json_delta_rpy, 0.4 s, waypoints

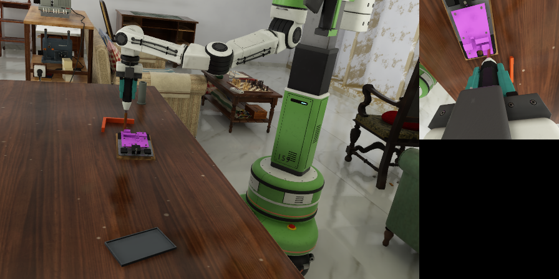R 790 -390 180, 1 -1 -100, 73 -69 1, 34. Base. Camera 1898 691 629, -79 -49 -36, -56 82 13

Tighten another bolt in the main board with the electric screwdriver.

{"arm": {"position": {"x": 0.4, "y": 0.6, "z": -3.6}, "rotation": {"roll": 0.2, "pitch": -0.1, "yaw": 0.0}, "grip": 0.00}, "base": {"forward": 0.2, "left": 0.3, "turn_left": 0.0}}
